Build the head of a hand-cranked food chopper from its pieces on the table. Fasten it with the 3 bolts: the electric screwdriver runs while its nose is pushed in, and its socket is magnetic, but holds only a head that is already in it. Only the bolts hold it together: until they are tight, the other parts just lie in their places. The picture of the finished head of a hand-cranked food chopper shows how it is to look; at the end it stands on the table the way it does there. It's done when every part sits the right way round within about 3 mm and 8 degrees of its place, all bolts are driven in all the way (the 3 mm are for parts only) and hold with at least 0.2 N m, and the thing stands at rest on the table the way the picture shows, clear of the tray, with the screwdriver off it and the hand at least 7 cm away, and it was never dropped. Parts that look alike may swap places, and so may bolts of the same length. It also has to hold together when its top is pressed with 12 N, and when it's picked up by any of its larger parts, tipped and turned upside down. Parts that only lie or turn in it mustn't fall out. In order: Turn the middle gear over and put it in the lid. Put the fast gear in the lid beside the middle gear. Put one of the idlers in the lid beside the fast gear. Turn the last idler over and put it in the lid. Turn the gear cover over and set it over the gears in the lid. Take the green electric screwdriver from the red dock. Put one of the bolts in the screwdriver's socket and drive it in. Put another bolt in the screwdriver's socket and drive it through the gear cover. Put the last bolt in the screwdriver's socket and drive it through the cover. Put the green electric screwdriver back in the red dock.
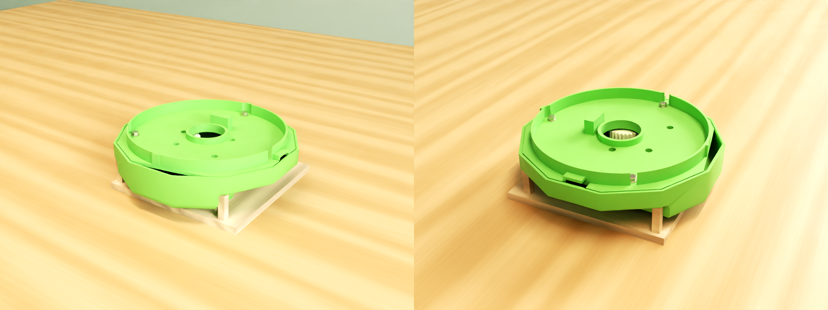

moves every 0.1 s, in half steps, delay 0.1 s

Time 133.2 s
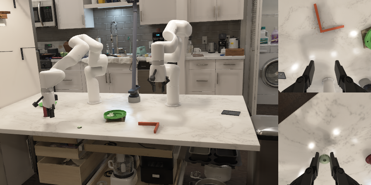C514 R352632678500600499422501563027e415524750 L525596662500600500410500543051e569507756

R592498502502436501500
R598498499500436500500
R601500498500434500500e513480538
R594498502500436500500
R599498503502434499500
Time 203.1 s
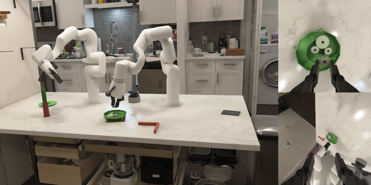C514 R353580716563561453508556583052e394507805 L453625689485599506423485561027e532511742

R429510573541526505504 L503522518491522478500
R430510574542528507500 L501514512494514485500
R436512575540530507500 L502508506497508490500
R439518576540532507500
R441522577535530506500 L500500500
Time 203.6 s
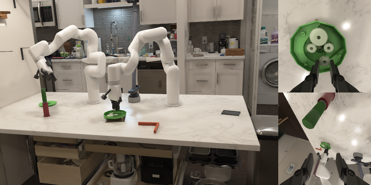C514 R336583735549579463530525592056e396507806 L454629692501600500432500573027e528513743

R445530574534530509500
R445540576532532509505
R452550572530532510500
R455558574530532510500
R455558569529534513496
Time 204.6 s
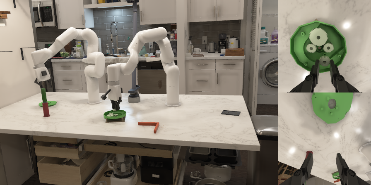C514 R311609774518597487578493562058e395507804 L454630693501600500432500573027e528513743

R465560575520536519500
R468556568518534518500
R472546560515530516500
R479536543510520514500
R487526529507514510500
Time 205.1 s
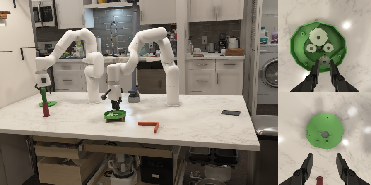C514 R302622791502600500594498535058e391507800 L454630693501600500432500573027e528513743

R494516514504508507500
R497506505
hold
hold
hold
hold
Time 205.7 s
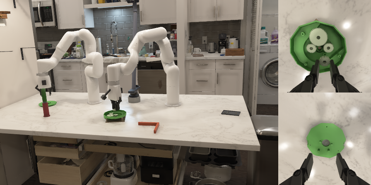C514 R301625794498600502595501530058e390507799 L454630693501600500432500573027e528513743

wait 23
L500504500
L500508500
L502512499
L500514500
L500516500498498501500
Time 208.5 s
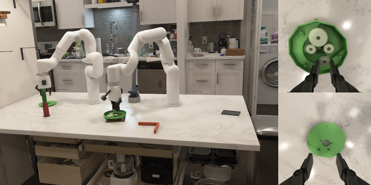C514 R301625794498600502595501530058e390507799 L454632692501600500432500573027e526514743

L498518501
L498514501
L498512501
L498506499
L498504499
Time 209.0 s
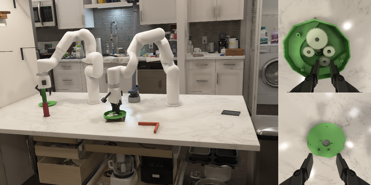C514 R301625794498600502595501530058e390507799 L453635693501600500431501573027e524515743

L498502499
hold
L499500498
hold
hold
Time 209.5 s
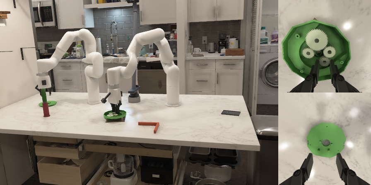C514 R301625794498600502595501530058e390507799 L453635692500600500431501572027e524515743

hold
hold
hold
hold
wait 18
L502500499
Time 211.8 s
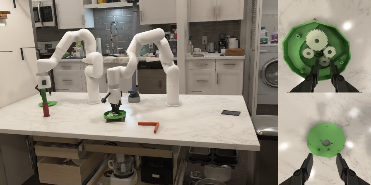C514 R301625794498600502595501530058e390507799 L453635692501600500431501572027e524515743

L504500501500502500500
L504498501500504500500
L502496501500508500500
L502496501500514500500
L504498501500520500500
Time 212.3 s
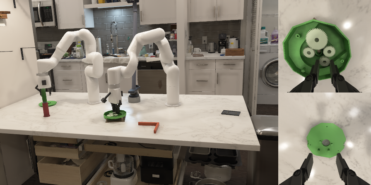C514 R301625794498600502595501530058e390507799 L454635692501600499437501578027e525515742

L504498499500526500500
L502498499500530500500
L502500499500534500500
L501500498500536500500
L501500498500538500500
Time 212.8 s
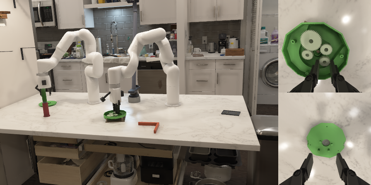C514 R301625794498600502595501530058e390507799 L454635692500600499459501591027e526514741

L499500498500540500500
L501500498500540500500
L501500496500540500500
L501500496500538500500
L499500496500536500500
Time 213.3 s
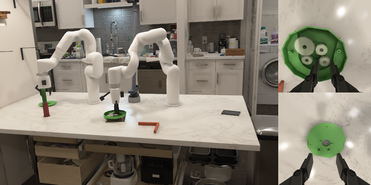C514 R301625794498600502595501530058e390507799 L455635691500600499497501600027e527514740

L499500498500534500500
L499498498500532500500
L499500496500526500500
L497500497500520500500
L495500497500514500500e493502504
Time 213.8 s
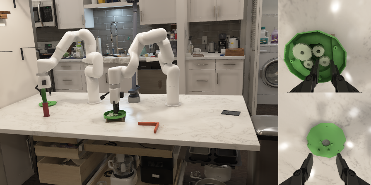C514 R301625794498600502595501530058e390507799 L454635691500600499521501598027e527514739

L495500497
hold
hold
L499498498
hold
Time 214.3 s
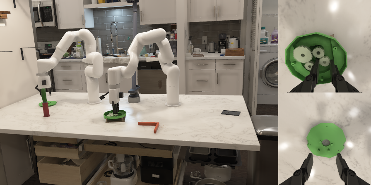C514 R301625794498600502595501530058e390507799 L454635690500600499522501597027e526515740

hold
hold
hold
hold
hold
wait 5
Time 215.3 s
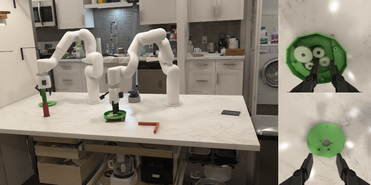C514 R301625794498600502595501530058e390507799 L454635690500600499522501598027e526515739

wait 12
L501500502500498500500
L501498502500496500500
L502492501
L504482501500496500500
L507472504
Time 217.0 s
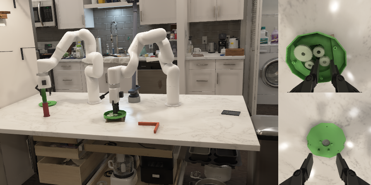C514 R301625794498600502595501530058e390507799 L454633690500600499520501598027e527514740

L514464506
L524462510
L537468512
L546474516
L559484518502502499500
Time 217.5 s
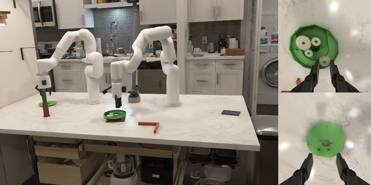C514 R301625794499600502595501530058e390507799 L461624693499600499519501598027e538509743

L569492522502504499500
L572506525
L567516524499502498500
L552528522499502498500
L542538515500502500500
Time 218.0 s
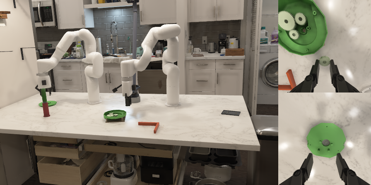C514 R301625794499600502595501530058e390507799 L479627700500600499522501598027e552507745

L528550511
L516556506
L507554504
L502548501
L502536499
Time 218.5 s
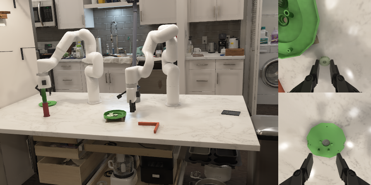C514 R301625794498600502595501530058e390507799 L482639701500600500522500598027e545508743

L500524500
L499512498
L500506500
L500502500
hold
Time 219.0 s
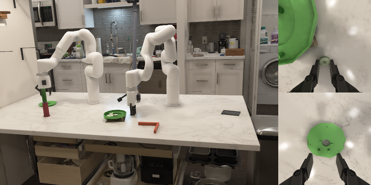C514 R301625794498600502595501530058e390507799 L482643701500600499522501598027e541509742

hold
hold
L500500500
hold
hold
L500500500500500500515
L500500500500500500510
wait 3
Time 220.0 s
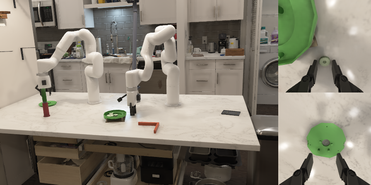C514 R301625794498600502595501530058e390507799 L482643701500600499522501598037e541509743

hold
hold
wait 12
L501500502500496500500
L501500502500490500500
L501498502500478500500
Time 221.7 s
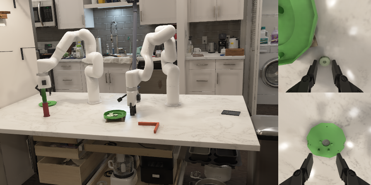C514 R301625794498600502595501530058e390507799 L482643701500600499519501598037e541509743

L501498502500462500500
L499498502500448500500
L499500504500438500500
L499502504500434500500
L500504506502434499500
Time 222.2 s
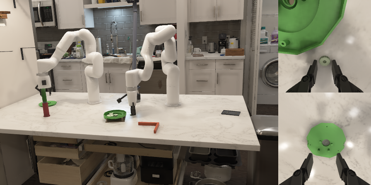C514 R301625794498600502595501530058e390507799 L482643702500600499478501598037e542508743

L499504504502438499500
L497502503500448500500
L499502502500464500500
L499500502500476500500
L500500500502488499500
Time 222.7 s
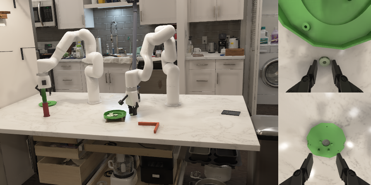C514 R301625794498600502595501530058e390507799 L482644703500600500437500578037e541509743

hold
L500500500500500500500
hold
L500500500
hold
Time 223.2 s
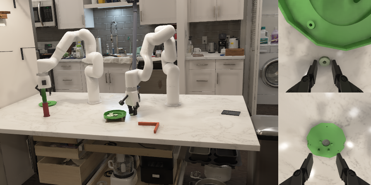C514 R301625794498600502595501530058e390507799 L482644703501600500435500576037e541509743

hold
L500502500500500500482
hold
L500500500
hold
hold
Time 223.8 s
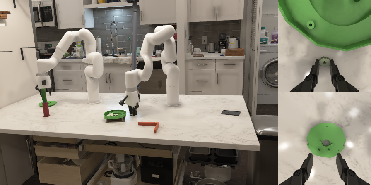C514 R301625794498600502595501530058e390507799 L482644703501600500435500576027e541509743

hold
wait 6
L500498500
L500494500
L500488500
L500478500
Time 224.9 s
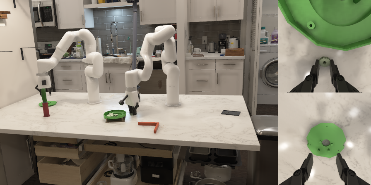C514 R301625794498600502595501530058e390507799 L482642703500600500435500576027e542508743

L500470500
L499462496
L494464495
L483464492
L470470490
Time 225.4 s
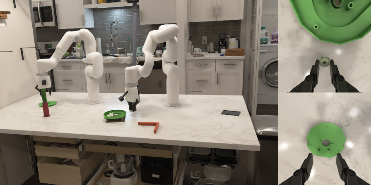C514 R301625794498600502595501530058e390507799 L481635702500600500435500576027e549507745

L454480486500498500500
L443488481500496500500
L438494479
L435494475500498500500
L438498479500498500500e443516498
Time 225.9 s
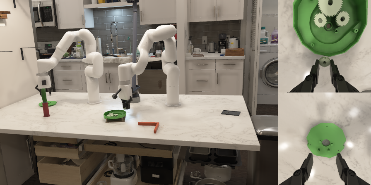C514 R301625794498600502595501530058e391507799 L468630697500600501434500575027e539509743

L442498479
L449498482498498501500
L461498486
L475498493
L486498496
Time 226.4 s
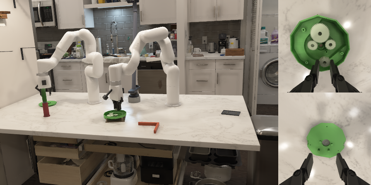C514 R301625794498600502595501530058e390507799 L454630693501600500432501574027e529513742

hold
hold
hold
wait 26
L499504498
L499510498
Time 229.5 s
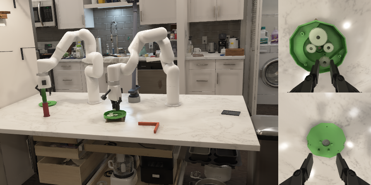C514 R301625794498600502595501530058e390507799 L454630693501600500432500574027e528513742

L500514500
L500516500501500502500
L500520500
L502520499
L498516501
